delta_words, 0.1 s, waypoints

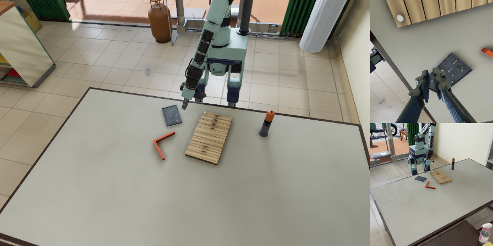R -73 943 839, -26 96 10, -34 0 -94, 11. Base. Camera 1025, -6 80 60, 100 8 0

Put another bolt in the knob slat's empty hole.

R left 53 down 2 away 11 tipaway 3 cw 10 tipleft 6 B500500500
